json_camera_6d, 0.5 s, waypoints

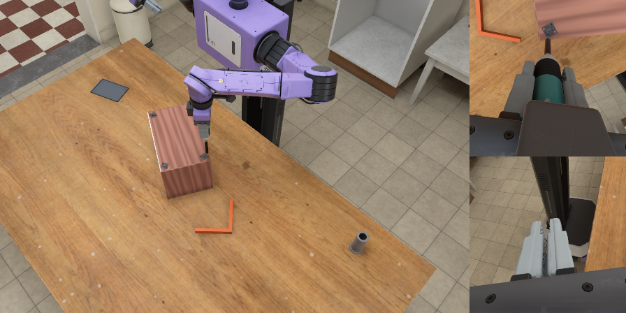R -349 -666 1881, 79 57 20, -40 74 -54, 8. L -98 -88 1335, 0 59 81, 1 -81 59, 31. Base. Camera 2122, 0 -59 -81
{"right": {"position": [-0.349, -0.666, 1.881], "rotation": [0.458, -0.348, -0.818, -0.399, 0.742, -0.539], "gripper": 0.008}, "left": {"position": [-0.098, -0.088, 1.335], "rotation": [-1.000, -0.007, 0.006, 0.009, -0.807, 0.590], "gripper": 0.031}, "base": [0.000, 0.000, 0.000]}

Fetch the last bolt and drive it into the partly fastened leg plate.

{"right": {"position": [-0.349, -0.666, 1.880], "rotation": [0.460, -0.347, -0.817, -0.400, 0.741, -0.539], "gripper": 0.009}, "left": {"position": [-0.097, -0.089, 1.334], "rotation": [-1.000, -0.007, 0.006, 0.009, -0.807, 0.590], "gripper": 0.000}, "base": [0.000, 0.000, 0.000]}
